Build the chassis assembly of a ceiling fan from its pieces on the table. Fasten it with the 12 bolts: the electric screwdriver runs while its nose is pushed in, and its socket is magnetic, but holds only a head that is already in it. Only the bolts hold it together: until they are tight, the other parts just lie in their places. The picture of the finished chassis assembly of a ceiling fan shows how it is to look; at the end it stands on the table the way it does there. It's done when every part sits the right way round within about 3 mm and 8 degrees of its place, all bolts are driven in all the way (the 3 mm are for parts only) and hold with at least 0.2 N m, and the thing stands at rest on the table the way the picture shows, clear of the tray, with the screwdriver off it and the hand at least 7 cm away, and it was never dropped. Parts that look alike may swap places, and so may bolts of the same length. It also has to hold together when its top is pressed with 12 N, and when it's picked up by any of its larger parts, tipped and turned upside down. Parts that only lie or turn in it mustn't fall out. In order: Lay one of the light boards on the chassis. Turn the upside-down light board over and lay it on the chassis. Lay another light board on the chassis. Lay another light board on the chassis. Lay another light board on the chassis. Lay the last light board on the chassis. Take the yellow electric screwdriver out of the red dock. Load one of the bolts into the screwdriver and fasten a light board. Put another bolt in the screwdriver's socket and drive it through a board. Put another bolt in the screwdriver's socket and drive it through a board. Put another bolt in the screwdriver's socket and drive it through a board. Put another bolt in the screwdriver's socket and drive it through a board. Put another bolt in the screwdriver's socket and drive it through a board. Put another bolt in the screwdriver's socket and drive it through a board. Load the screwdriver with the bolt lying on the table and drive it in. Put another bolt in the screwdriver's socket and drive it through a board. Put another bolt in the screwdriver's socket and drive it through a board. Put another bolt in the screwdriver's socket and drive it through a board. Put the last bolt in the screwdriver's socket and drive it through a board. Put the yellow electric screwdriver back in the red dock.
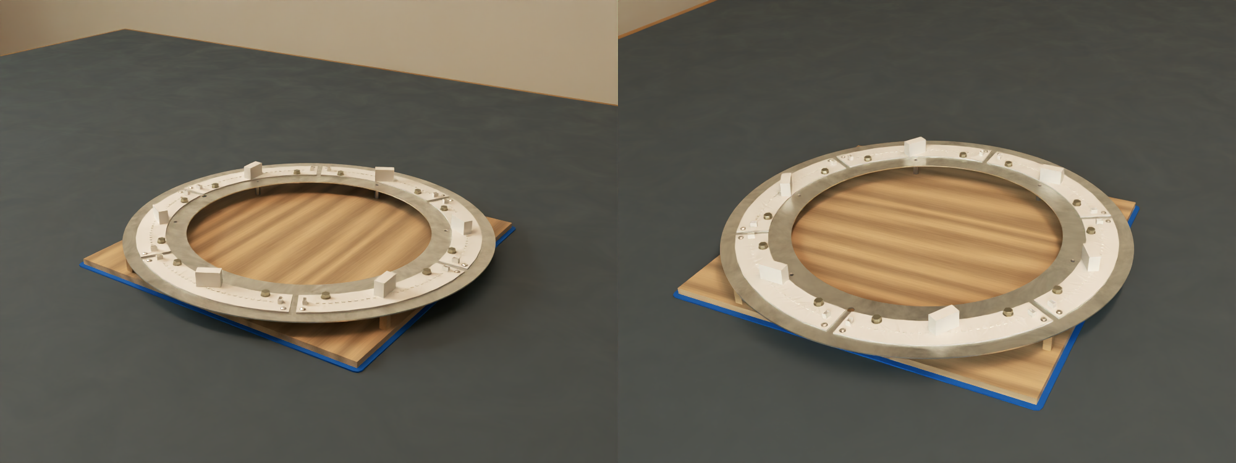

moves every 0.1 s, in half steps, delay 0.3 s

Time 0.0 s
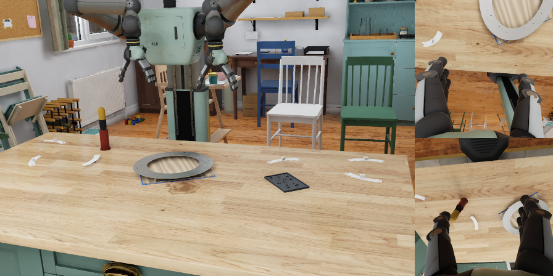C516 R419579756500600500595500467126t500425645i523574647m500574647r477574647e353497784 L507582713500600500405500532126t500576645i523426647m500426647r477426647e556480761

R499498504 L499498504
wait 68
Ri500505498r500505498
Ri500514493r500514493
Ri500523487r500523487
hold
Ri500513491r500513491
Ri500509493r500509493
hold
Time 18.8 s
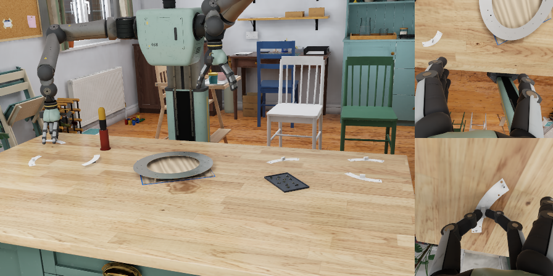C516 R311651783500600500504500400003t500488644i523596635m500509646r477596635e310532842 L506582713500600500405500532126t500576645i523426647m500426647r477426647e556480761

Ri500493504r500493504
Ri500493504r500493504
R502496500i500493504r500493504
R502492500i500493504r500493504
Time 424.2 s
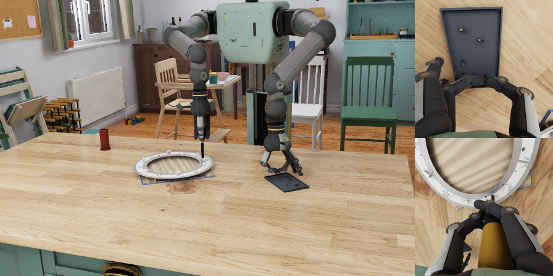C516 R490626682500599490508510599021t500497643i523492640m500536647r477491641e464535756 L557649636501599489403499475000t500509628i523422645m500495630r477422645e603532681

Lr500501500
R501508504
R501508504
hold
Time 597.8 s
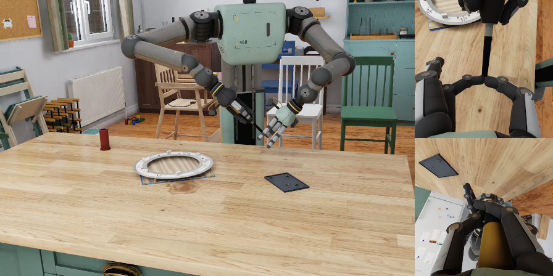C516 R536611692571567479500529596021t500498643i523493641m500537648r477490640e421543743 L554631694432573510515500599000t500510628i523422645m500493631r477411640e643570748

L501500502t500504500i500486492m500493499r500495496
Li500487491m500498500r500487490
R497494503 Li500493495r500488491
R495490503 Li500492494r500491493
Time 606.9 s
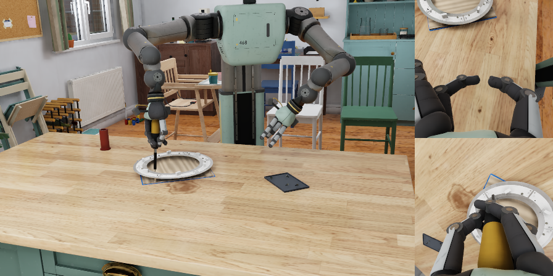C516 R452622649502596474433521571021t500498643i523493641m500537648r477490640e425534735 L554631694432573510515500599013t500516628i523397629m500486630r477398629e643570748

R501500502
R501500502
R501500502
R503500505
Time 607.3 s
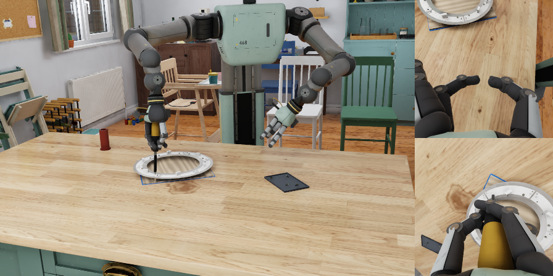C516 R452624649502596474433521571021t500498643i523493641m500537648r477490640e425535735 L554631694432573510515500599013t500516628i523397629m500486630r477398629e643570748

R502500507
R502500507
R502498507
R504496507500500498500
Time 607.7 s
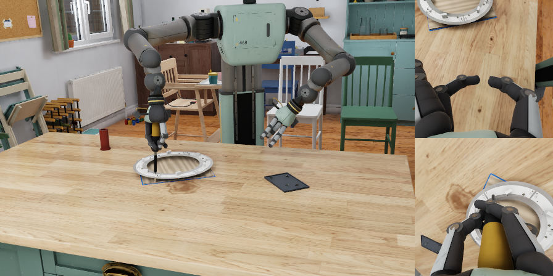C516 R452624649502596474433521571021t500498643i523493641m500537648r477490640e425535735 L554631694432573510515500599013t500516628i523397629m500486630r477398629e643570748

R500496500507500498500
R496496491514500495500
R496496484518500494500
R498496483520500495500i500501501
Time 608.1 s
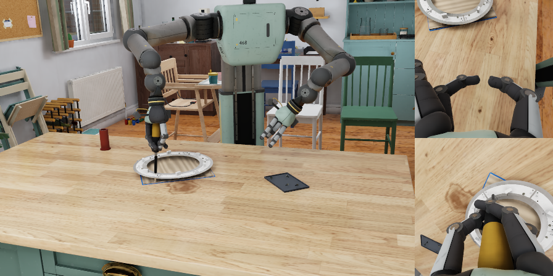C516 R452625649504597476433520572021t500498643i523493641m500537648r477490640e425535735 L553631694432573510515500599013t500516628i523397629m500486630r477398629e643570748

R498498483520500495500m500471491
R496496484517500496500
R497496489511500497500e554492458
hold
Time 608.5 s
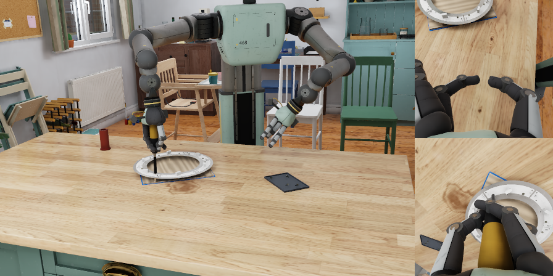C516 R451625645508599490434513574021t500498643i523493641m500537647r477490640e435535725 L554631694432573510515500599013t500516628i523397629m500486630r477398629e643570748

hold
hold
Ri500499500
L501498502
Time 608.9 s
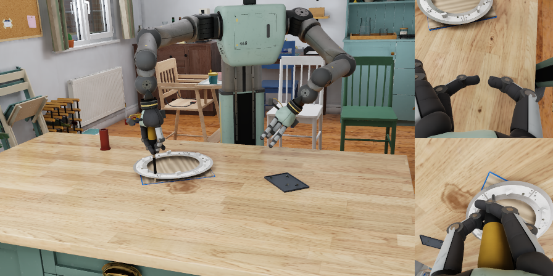C516 R450625644509599493434511574021t500498643i523493641m500537647r477490640e441534720 L554631694432573510515500599013t500516628i523397629m500486630r477398629e643571748

hold
hold
R501498502
R501504502
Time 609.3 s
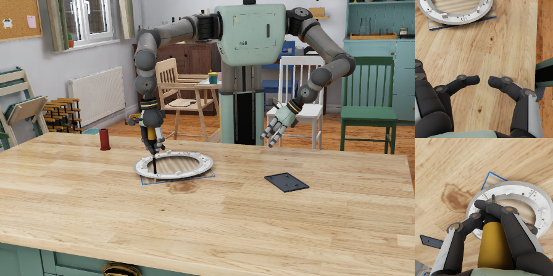C516 R450625644509599493434511574021t500498643i523493641m500537647r477490640e441534720 L554631694432573510515500599013t500516628i523397629m500486630r477398629e643571748

R501508502
R503510503
hold
R503506505t500515491
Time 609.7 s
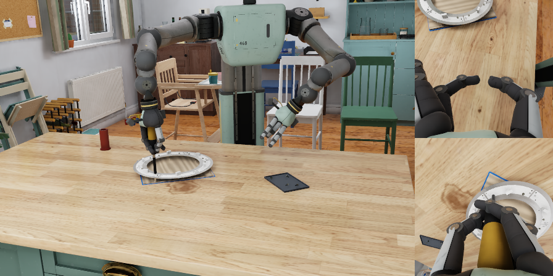C516 R450625644509599493434511575021t500498643i523493641m500537647r477490640e442534720 L554631694432573510515500599013t500516628i523397629m500486630r477398629e643571748

R500506506
R499508506
hold
hold
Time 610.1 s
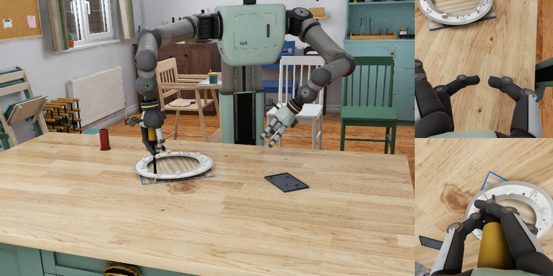C516 R451626644509599493434511574021t500498643i523493641m500537647r477490640e441535720 L554631694432573510515500599013t500516628i523397629m500486630r477398629e643571748

R500508502
Rm500471492
R501508502
hold
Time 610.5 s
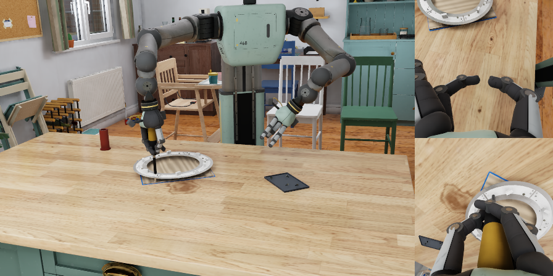C516 R450626644509599493434511574021t500498643i523493641m500537647r477490640e442535720 L554631694432573510515500599013t500516628i523397629m500486630r477398629e643571748

Ri500499499
R501508504500500502500
hold
hold
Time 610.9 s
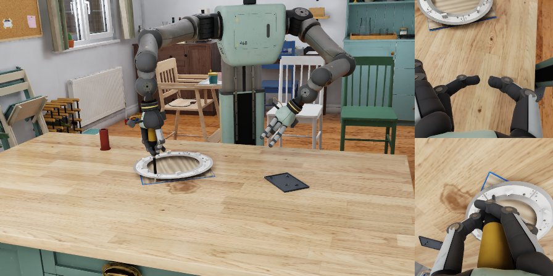C516 R450626644509599494434511574021t500498643i523493641m500537647r477490640e442535719 L554631694432573510515500599013t500516628i523397629m500486630r477398629e643571748

R499508506500500502500
hold
hold
R499508504501500502500
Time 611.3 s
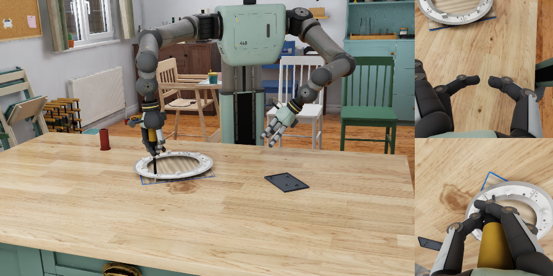C516 R451626644508599494434510574021t500498643i523492641m500537647r477490640e442535719 L554631694432573510515500599013t500516628i523397629m500486630r477398629e643571748

hold
R499508506i500501500
R497510505
R497508505501500502500
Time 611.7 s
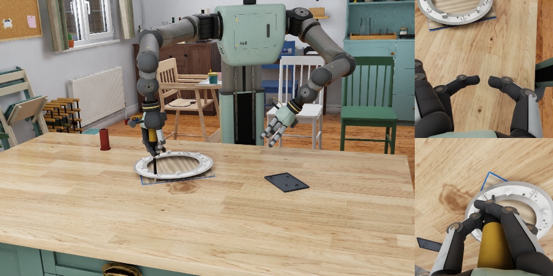C516 R451627644507600494434509575021t500498643i523492641m500537647r477490640e443535719 L554631694432573510515500599013t500516628i523397629m500486630r477398629e643571748

hold
R499510506
hold
Ri500502502
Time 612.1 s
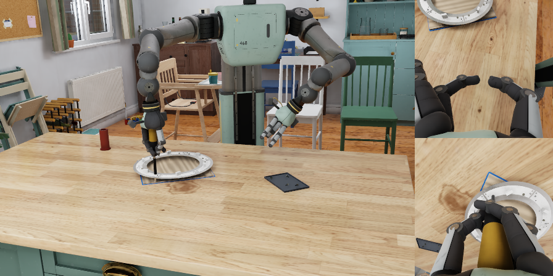C516 R451627644507600495434508574021t500498643i523492640m500537647r477490640e444535718 L554631694432572510515500599013t500516628i523397629m500486630r477398629e643571748

Ri500501501
hold
Ri500499500
hold
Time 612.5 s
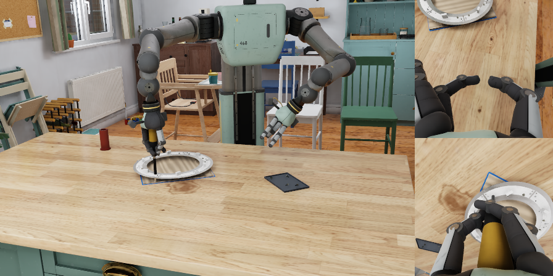C516 R451627644506600495434508575021t500498643i523493641m500537647r477490640e444535718 L554631694432572510515500599013t500516628i523397629m500486630r477398629e643571748

hold
hold
hold
Re509522496
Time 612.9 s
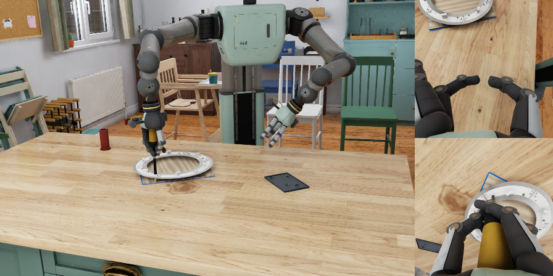C516 R451627644506600495434508575021t500498643i523493641m500537647r477490640e444535718 L554631694432572510515500599013t500516628i523397629m500486630r477398629e643571748

hold
R496510507
Ri500499499
hold
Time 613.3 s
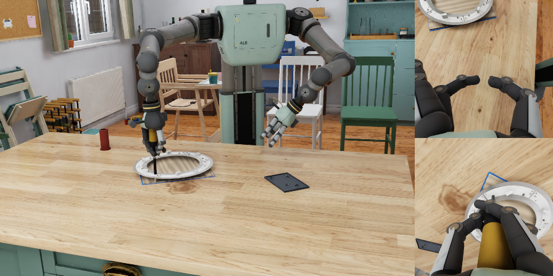C516 R451627644506600495434508575021t500498643i523493641m500536647r477490640e444537718 L554631694432572510515500599013t500516628i523397629m500486630r477398629e643570748

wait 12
Ri500501500
hold
hold
hold
hold
hold
hold
Rt500516490
hold
hold
hold
hold
hold
hold
L501498502
R498506508 L512500503498502500500
R498504508 L524500504497506497500e517484498
R498496508e503492497 L541502508493510494500
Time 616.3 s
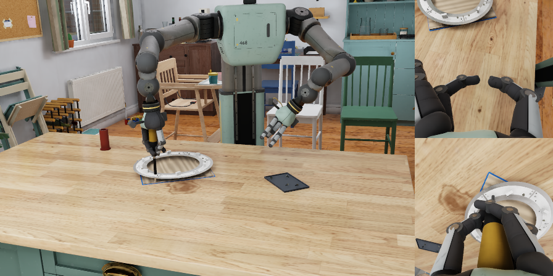C516 R451627644507600495434508575021t500498643i523493640m500536647r477490640e444537718 L554631694432573510515500599013t500516628i523397629m500486630r477398629e643570748

R500488508 L559502513487514493500
R508478510500498500500e496480499 L579502516484518492500
R521468516499496498500 L590504519484520490500e554462514
R543462527500494494500e481470512 L596502518484522490500
